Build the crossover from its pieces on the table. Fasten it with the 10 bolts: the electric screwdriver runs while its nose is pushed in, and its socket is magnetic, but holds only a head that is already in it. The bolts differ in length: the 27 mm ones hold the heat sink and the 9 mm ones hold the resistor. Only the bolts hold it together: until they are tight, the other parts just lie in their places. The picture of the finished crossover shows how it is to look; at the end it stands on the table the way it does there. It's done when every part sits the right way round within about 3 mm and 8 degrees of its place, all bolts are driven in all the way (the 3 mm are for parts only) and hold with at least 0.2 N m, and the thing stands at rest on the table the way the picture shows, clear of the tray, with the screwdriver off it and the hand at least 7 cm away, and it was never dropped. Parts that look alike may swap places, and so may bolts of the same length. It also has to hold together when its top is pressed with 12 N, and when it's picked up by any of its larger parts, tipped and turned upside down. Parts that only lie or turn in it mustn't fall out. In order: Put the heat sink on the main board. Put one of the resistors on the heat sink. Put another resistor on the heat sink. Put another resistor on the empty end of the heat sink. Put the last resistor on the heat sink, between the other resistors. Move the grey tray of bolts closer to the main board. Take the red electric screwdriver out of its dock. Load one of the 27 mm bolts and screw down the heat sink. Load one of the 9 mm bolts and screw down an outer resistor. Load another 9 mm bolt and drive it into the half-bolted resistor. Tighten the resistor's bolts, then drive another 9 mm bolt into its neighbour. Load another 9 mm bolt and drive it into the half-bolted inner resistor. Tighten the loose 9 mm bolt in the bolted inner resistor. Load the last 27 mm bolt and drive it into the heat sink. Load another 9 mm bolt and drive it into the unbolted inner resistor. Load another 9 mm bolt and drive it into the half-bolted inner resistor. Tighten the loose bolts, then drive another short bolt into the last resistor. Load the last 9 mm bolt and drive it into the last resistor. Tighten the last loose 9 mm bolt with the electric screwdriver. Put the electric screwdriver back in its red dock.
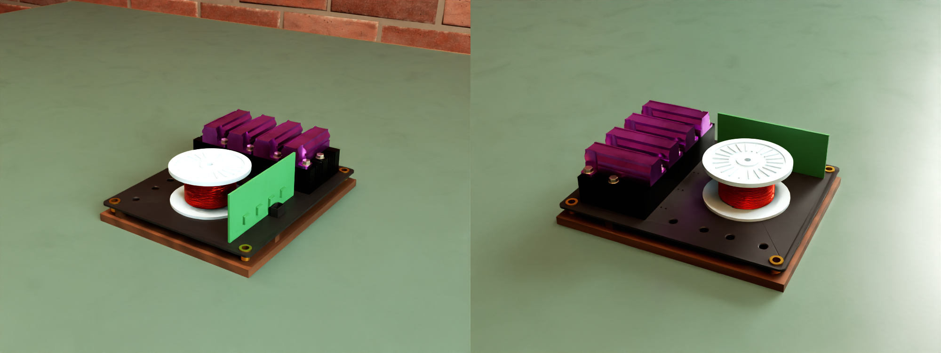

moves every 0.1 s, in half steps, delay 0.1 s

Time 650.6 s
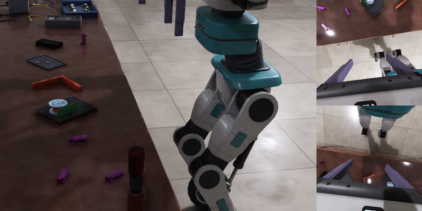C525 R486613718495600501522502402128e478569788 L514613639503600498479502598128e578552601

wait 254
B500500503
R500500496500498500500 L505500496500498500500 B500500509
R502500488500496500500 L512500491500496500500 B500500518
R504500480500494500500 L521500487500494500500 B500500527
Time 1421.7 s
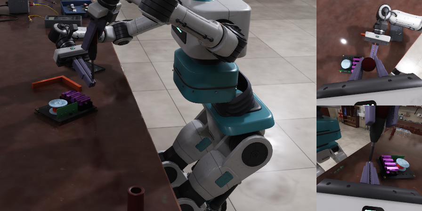C525 R448676669555549432423499437002e466659767 L445641671464591518548502588037e500584589

L498500499
L501500498
hold
L503500499500498500500
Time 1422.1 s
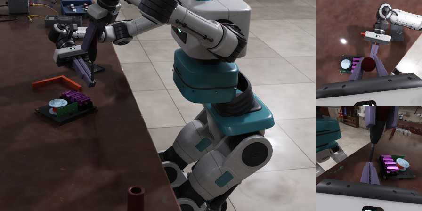C525 R448676669555549432423499437002e466659767 L444642671464591518548501588037e500584589

L502500501498494499500
L499500502498492499500
L497498501500488500500
L496498498500484500500
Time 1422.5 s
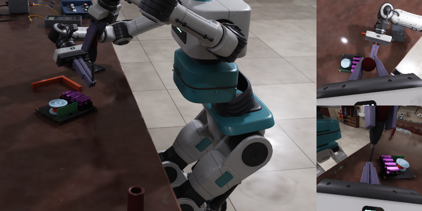C525 R448676669555549433423499437002e466659766 L444642671463592516544502590037e500583590

L498498495500480500500
L498498492502474501500
L500500491499468502500
L503500495497464501500e504472530
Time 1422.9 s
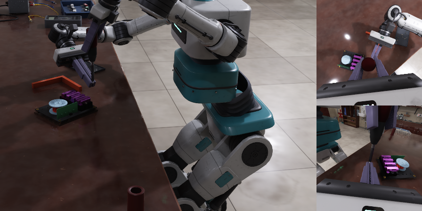C525 R448676669555549432423499437002e466659766 L444642670461592510527501596037e500580593

L503500495497462501500
L502498496498462499500
R499498502 L500498496498464499500
L498500495500464500500
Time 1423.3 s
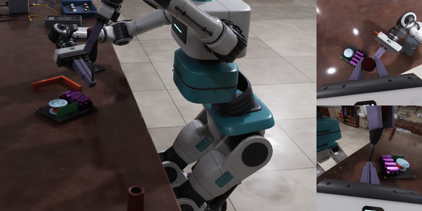C525 R448676669555549433423499436002e466659766 L444642669460591499502502600037e500576599

L498500492500462500500
L500500491500462500500e501484535
R500498500498500499500 L502500492499462502500
L504498493497464501500
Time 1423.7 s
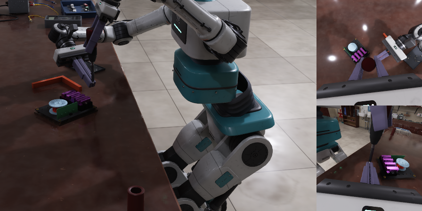C525 R448676669555549432423499437002e466659767 L444643668462592487470501595037e500573608

L506498494497464501500
L506500494497462501500
L503500495498462499500
L502500496498462499500
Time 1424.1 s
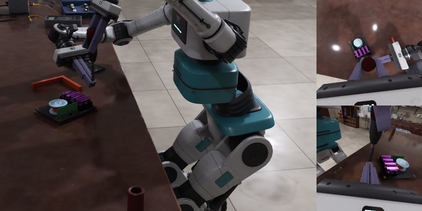C525 R448676669555549432423499437002e466659767 L445642668466591477446501584037e499571614

L503500495500464500500
L503500495500464500500e499496531
L505500496499462502500
L506500497497462501500
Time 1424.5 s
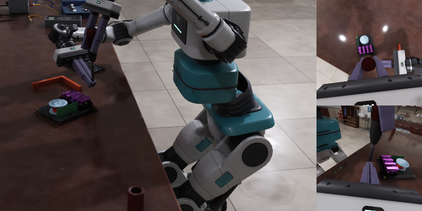C525 R448676669555549432423499437002e466659767 L445643667477592468422502563037e498571623

L505500496499472502500
L501500498500494500500
L500500500498510499500
hold
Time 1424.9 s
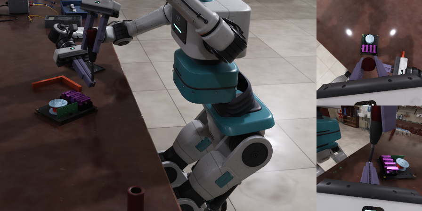C525 R448676669555549432423499437001e466659767 L446643667481592465414501551037e497571625

L500500500
hold
hold
hold
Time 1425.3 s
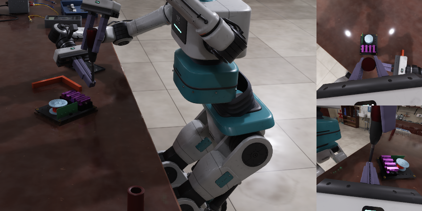C525 R448676669555549432423499437001e466659767 L446643667480592465415502553037e497571625

hold
hold
hold
hold
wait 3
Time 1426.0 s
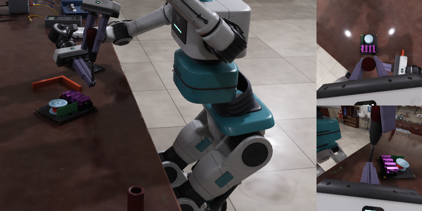C525 R448676669555549432423499437001e466659767 L446643667480592465415502553037e497571625

hold
hold
hold
hold
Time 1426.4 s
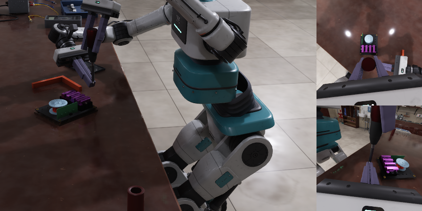C525 R448676669555549432423499437000e466659767 L446643667480592465415502553037e497571625

hold
hold
hold
hold
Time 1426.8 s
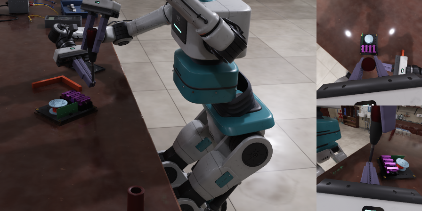C525 R448676669555549432423499437002e466659767 L446643667480592465415502553037e497571625

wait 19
R502500501500500500514
R502500501500500500508
hold
R500500500
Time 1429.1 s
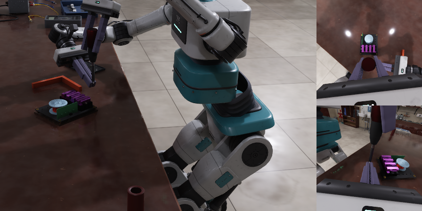C525 R448676669555549432423499437005e466659767 L446643667480592465416502553037e497571625

hold
hold
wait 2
L500498500502500501500
hold
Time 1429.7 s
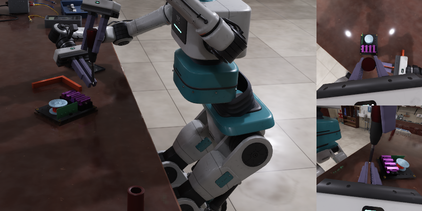C525 R448676669555549432423499437010e466659767 L446643667480592465415502553037e497571625

hold
hold
hold
hold
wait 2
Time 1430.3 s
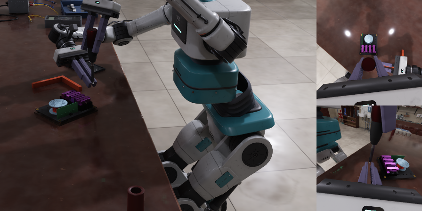C525 R448676669555549432423499437010e466659767 L446643667480592466415501553037e497571625

hold
hold
hold
hold
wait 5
